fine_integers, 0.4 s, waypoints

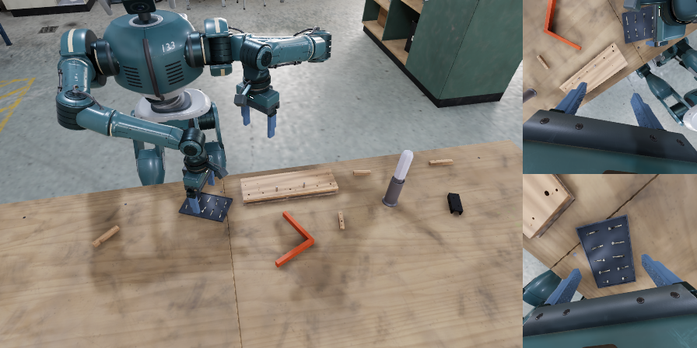R 431 108 54, 0 0 -100, 91 -42 0, 108. L 392 290 261, 0 0 -100, -77 -64 0, 80. Base. Camera 1138 188 819, -70 10 -70, 16 99 -2
43054,10826,5372,26499,16874,55,10781,39161,29041,26094,-28443,13287,81,7955,0,0,0

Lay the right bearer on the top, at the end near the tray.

43080,10639,7803,26501,16870,31,10709,39165,29035,26112,-28439,13288,83,7955,-8,-27,-1
